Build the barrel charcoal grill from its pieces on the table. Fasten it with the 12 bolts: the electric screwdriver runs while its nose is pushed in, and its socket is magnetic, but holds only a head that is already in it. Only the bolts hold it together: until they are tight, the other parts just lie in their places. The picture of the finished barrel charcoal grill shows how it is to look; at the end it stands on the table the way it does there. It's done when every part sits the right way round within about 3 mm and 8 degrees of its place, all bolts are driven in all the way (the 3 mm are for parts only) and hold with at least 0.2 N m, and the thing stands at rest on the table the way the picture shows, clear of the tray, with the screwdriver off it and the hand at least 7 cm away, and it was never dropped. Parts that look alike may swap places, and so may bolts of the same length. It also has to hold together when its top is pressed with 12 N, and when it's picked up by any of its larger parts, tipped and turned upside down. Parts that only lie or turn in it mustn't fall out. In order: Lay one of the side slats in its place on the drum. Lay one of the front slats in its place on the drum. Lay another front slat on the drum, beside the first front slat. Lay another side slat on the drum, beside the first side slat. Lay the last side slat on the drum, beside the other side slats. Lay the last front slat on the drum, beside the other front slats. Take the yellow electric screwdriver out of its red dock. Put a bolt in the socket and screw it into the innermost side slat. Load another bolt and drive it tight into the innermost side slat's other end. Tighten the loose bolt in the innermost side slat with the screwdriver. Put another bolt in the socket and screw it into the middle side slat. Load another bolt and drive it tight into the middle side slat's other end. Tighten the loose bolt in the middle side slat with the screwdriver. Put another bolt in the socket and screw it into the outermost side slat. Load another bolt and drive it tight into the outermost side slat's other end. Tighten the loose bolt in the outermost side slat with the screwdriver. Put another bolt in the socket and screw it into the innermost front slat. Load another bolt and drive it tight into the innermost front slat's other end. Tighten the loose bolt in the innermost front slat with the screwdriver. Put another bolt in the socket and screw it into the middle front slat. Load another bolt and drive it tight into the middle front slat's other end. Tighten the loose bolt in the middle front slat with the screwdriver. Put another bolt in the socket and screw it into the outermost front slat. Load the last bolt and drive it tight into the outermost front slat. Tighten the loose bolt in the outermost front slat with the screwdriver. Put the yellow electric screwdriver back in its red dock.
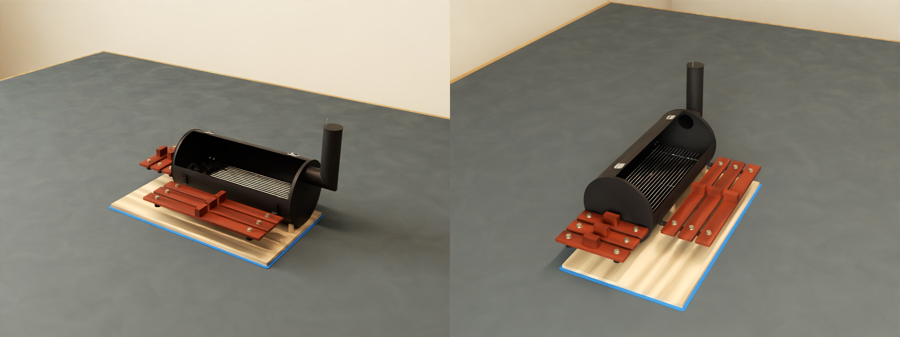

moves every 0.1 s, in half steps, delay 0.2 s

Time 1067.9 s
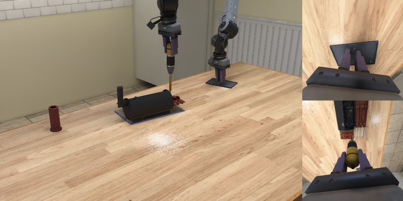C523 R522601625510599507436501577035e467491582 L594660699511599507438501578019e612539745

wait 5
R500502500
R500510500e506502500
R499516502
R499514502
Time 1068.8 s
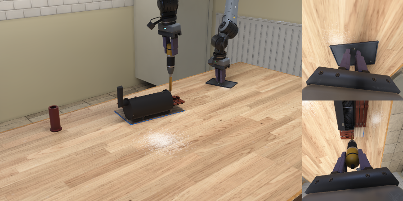C523 R522603625510599507436501577035e467492582 L594660699511599507438501578019e613539745

R500510500
R501508498
R500506500
R500504500
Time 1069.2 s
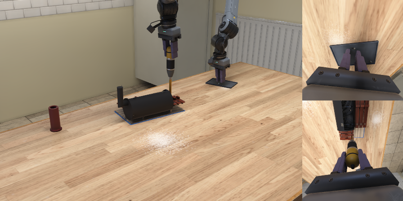C523 R522605625510599507436501577035e468493582 L594660699511599507438501578019e613540745

R500502500
R500502500
R500502500
hold
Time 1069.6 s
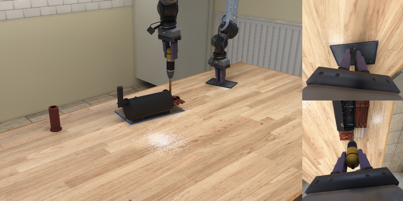C523 R522606625510599507436501577035e468494583 L594660699511599507438501578019e613540745

R500500500
hold
hold
hold
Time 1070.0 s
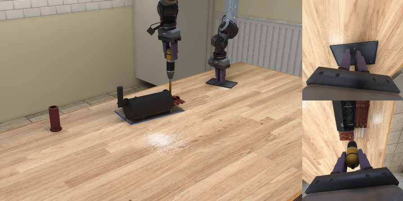C523 R522607625510599507436501577035e468495583 L594660699511599507438501578019e613540745

hold
hold
hold
hold
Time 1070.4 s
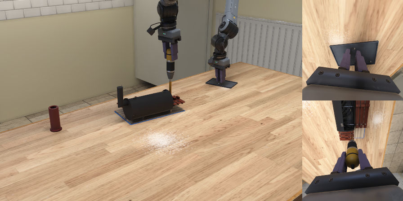C523 R522607625510599507436501577035e468495583 L594660699511599507438501578019e613540745

hold
hold
R501500498
R501502498
